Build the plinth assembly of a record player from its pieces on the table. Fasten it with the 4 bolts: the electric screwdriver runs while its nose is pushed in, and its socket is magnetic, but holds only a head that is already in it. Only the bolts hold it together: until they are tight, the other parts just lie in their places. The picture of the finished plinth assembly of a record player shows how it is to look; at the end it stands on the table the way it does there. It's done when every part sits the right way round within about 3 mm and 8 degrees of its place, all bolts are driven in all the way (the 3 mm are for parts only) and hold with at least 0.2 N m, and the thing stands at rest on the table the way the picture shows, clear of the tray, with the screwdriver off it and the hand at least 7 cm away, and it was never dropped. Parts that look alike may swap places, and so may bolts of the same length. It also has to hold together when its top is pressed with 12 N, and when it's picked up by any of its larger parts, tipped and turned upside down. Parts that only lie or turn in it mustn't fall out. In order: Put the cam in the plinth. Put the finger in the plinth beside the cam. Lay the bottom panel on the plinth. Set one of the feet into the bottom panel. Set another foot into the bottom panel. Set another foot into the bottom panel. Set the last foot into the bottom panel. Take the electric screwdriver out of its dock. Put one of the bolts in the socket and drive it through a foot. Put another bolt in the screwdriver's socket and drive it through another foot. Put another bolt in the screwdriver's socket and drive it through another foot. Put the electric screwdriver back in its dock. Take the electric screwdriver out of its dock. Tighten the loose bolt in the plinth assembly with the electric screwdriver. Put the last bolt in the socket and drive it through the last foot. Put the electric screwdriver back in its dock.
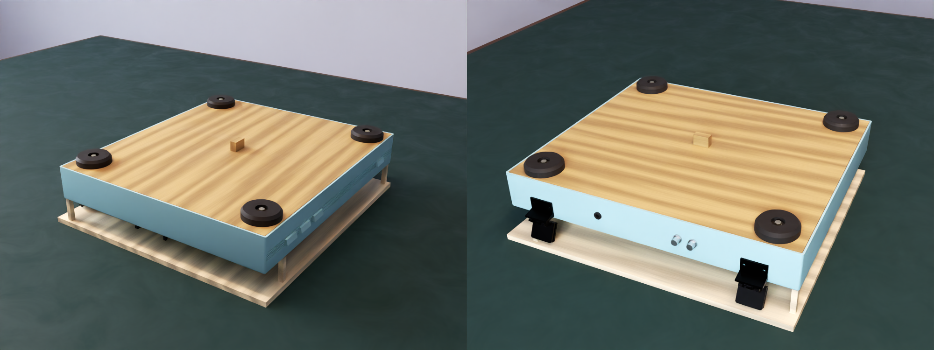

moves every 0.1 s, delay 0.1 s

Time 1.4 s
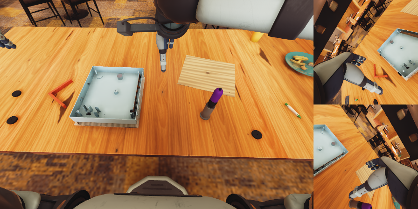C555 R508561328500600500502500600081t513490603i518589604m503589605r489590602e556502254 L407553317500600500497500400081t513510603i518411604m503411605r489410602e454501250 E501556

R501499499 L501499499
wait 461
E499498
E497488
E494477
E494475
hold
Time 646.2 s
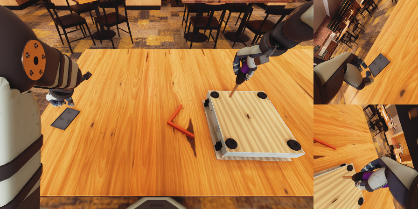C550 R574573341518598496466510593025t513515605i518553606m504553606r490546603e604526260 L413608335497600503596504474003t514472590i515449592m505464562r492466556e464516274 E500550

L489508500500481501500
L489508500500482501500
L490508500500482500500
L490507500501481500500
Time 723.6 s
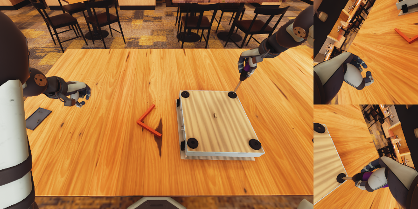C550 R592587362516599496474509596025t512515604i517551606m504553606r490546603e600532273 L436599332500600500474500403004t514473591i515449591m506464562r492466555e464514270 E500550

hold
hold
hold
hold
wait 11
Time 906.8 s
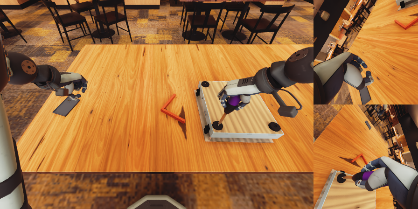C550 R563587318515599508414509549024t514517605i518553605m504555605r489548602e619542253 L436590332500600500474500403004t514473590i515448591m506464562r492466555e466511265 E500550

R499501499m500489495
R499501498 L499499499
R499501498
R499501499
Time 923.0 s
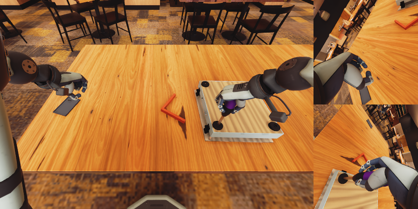C550 R562592319515598509414509549020t514518604i522547604m503554605r490546602e620543253 L436589332500600500475500403004t514473590i515448591m506464562r492466555e466511266 E500550

Ri496485493
Ri497484492
hold
hold
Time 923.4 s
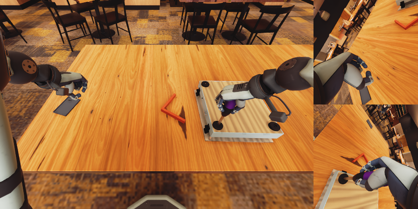C550 R562593319515599508414509549021t515518604i520548604m503554606r489546602e620543254 L436589332500600500475500403004t514473590i515448591m506464562r492466555e466511266 E500550

Ri496485493
R501509499
hold
R502509500
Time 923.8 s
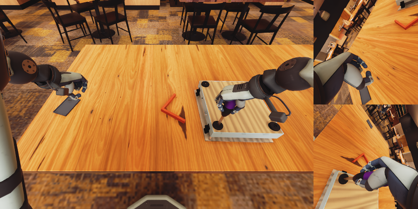C550 R562593319515599508414509549021t515518604i518549604m503554606r489546602e620543254 L436589332500600500475500403004t514473590i515448591m506464562r492466555e466511266 E500550

Ri499483492
R502509500
Rm501486494
R502509499i496485493
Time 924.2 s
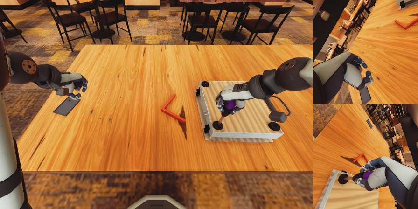C550 R562593319515599508414509549020t517519604i521548604m503554606r489546602e620543254 L436589332500600500475500403004t514473590i515448591m506464562r492466555e466511266 E500550

Rr501497499
hold
hold
R502509500i498483492
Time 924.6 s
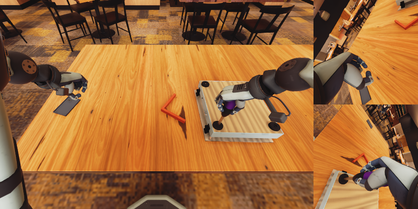C550 R562593319515599508413509549020t517519604i519549604m503554606r490546602e620543254 L437589332500600500475500403004t514473590i515448591m506464562r492466555e466511266 E500550

Rr500498499
R502510499t500537484i497484493
Ri495486493
R502509499
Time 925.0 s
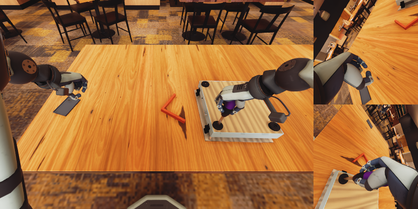C550 R562593319515599508413509549020t517519604i520549604m503554606r489546602e620543254 L436589332500600500475500403004t514473590i515448591m506464562r492466555e466511266 E500550

R502509500i498484493
Ri498483492
hold
hold
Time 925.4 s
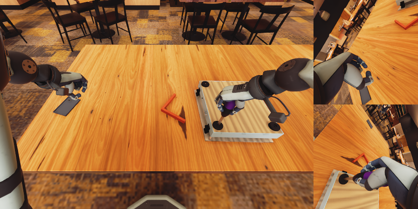C550 R562593319515599508413509549020t518520604i517550604m503554606r489546602e620543254 L437589332500600500475500403004t514473590i515448591m506464562r492466555e466511266 E500550

hold
R503509500i502481492
Rt498535484
Ri502482492
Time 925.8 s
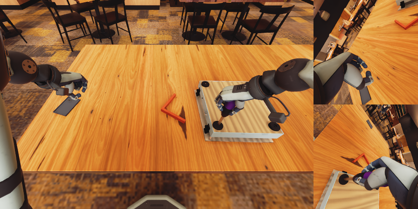C550 R562593319514599508413509549019t519521604i515551604m503554606r489545602e620543254 L437589332500600500475500403004t514473590i515448591m506464562r492466555e466511266 E500550

R502510500t498535484
hold
R502509499
hold
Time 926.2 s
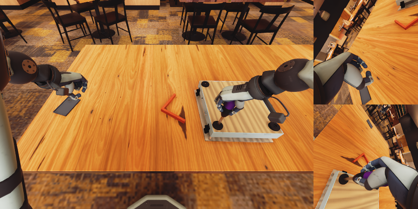C550 R562594319515599508413509549019t520521604i518550604m503554606r489545602e620543254 L436589332500600500475500403004t514473590i515448591m506464562r492466555e466511266 E500550

hold
hold
hold
R502509500r501497499
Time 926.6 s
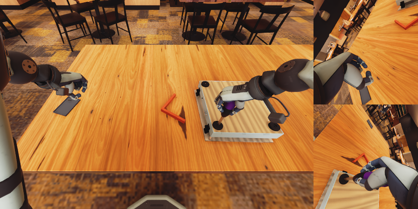C550 R562594319515599508413509549020t516519604i519549604m504554606r489547602e620543254 L436589332500600500475500403004t514473590i515448591m506464562r492466555e466511266 E500550

Ri498487494r501494498
R502508501t501531485i499490496m500488496r501493497
R500503499t503520489i499487495m500495499r500497499
R499498497t503519490i500484494m500495500
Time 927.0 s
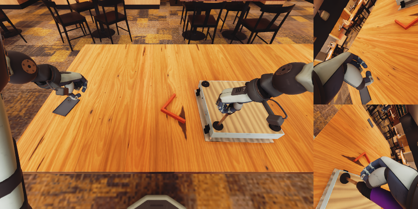C550 R563596318515599507414509549000t514538599i516544603m504541601r490542600e620544253 L436589332500600500474500403004t514473590i515448591m506464562r492466555e465511264 E500550

R499497498500500500500t503520489i500483492m500495499
Rt503521488i498482491m500494498r500499500
Rm500493497
R499500499t504520488i498482491r500499500
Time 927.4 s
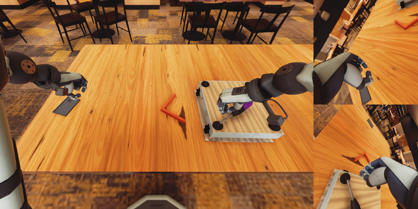C550 R563596318515599507414509549000t513540599i518543604m504539602r490541600e620544253 L436589332500600500475500403004t514473590i515448591m506464562r492466555e466511265 E500550

Rt504521488i498482491m501493497r500499500
Ri498481491r500499500
Rt505522487r500499500
Ri498480490r500499500
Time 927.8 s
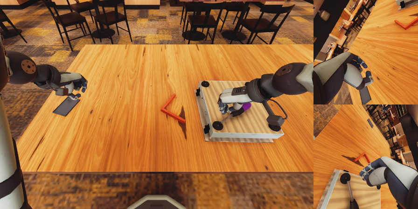C550 R563596318515599507414509549000t512541600i518542604m503538603r490540600e620544253 L436589332500600500475500403004t514473590i515448591m506464562r492466555e466511265 E500550

Rt505523486i498480489r500499500
Ri498480489r500498500
hold
Ri498480490
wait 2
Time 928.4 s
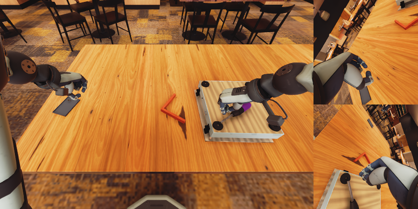C550 R563596318515599507414509549000t511541600i518540605m502538603r490538600e620544253 L436589332500600500475500403004t514473590i515448591m506464562r492466555e466511265 E500550

Rt506524485i498481489
hold
hold
Rm502493496
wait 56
R499497499
R499491499
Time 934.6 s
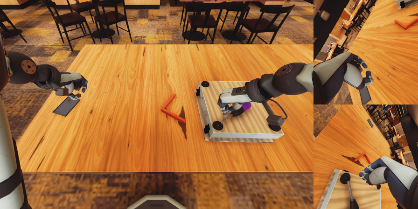C550 R563596318515599507414509549000t511542600i518539604m503539603r490538600e620544253 L436589332500600500475500403004t514473590i515448591m506464562r492466555e466511265 E500550

R500484500500502500500t505521487i498484491m501494496r500501500
R502480503500507501500t503504498i500500499m500507501r499513503
R504480506500512502500t501474506i501526504m500528504r498530504
R506483508500516503500t501463505i501539502m500539503r499539502
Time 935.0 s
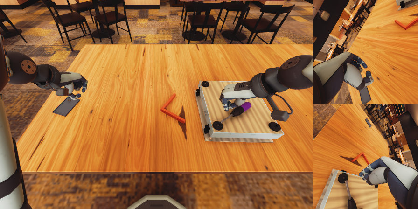C550 R563591319514599507416509553000t511542600i518540605m502540603r490540601e620542252 L436589332500600500475500403004t514473590i515448591m506464562r492466555e466511265 E500550

R506486510500518504500t501459503i501531500m501533501
R506487510500518504500t501473499i499521497r502516498
R506487510500518504500m501508499r501507498
R506487509500518504500m500503499
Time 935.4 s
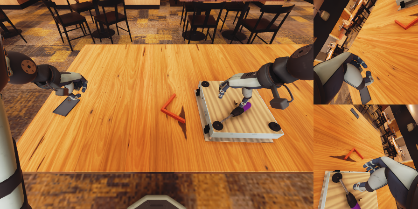C550 R566585323510599503431505572060t513504605i519576606m503577606r489578603e618540252 L436589332500600500475500403004t514473590i515448591m506464562r492466555e466511265 E500550

R506487510500518503500
R506487510500518503500
R506487510500517503500
R506488509500516503500
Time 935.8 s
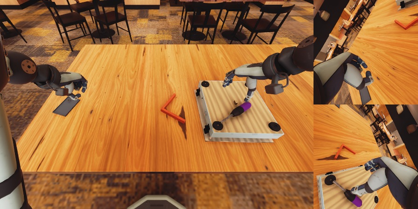C550 R568579328505600501452502588069t513498604i518580605m503580605r489581602e616537252 L436589332500600500475500403004t514473590i515448591m506464562r492466555e466511265 E500550

R505489508500514503500
R503492505500511502500
R502495503500507501500
hold
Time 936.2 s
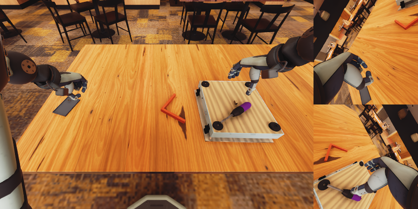C550 R571575331501600500471501596070t513498604i518580605m503580605r489581602e614534253 L436589332500600500475500403004t514473590i515448591m506464562r492466555e466511265 E500550

hold
hold
hold
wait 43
B500497500
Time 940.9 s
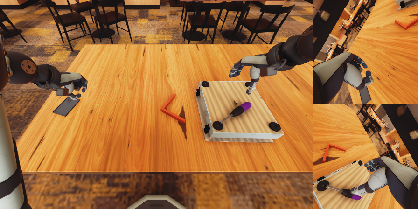C550 R571575332501600500473501596070t513498604i518580605m503580605r489581602e614533253 L436589332500600500475500403004t514473590i515448591m506464562r492466555e466511265 E500550

B499492500
B499487500
B498482500
B498477500
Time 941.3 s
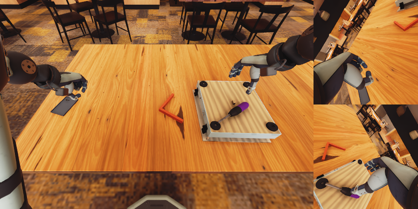C550 R571575332501600500473501596070t513498604i518580605m503580605r489581602e613533253 L437589332500600500474500403004t514473590i515448591m506464562r492466555e465511265 E500550

B498472500
B498468500
B497464500
B496459500
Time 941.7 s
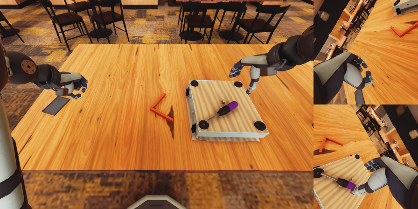C550 R571575332501600500473501596070t513498604i518580605m503580605r489581602e612533253 L437589332500600500474500403004t514473590i515448591m506464562r492466555e464511265 E500550

B496455500
B496451500
B495448500
B495444500
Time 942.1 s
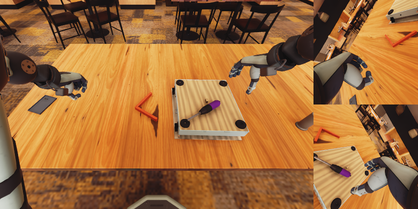C550 R571575332501600500473501596070t513498604i518580605m503580605r489581602e611533253 L437589332500600500474500403004t514473590i515448591m506464562r492466555e463511265 E500550

B495441500
B495439500
B494436500
B494434500
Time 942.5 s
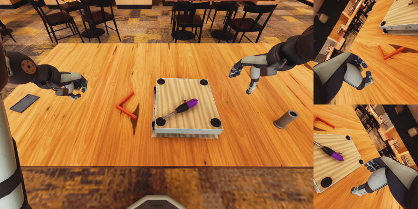C550 R571575332501600500473501596070t513498604i518580605m503580605r489581602e610533253 L436589332500600500475500403004t514473590i515448591m506464562r492466555e462511265 E500550

B494432500
B494431499
B493429500
B493429500
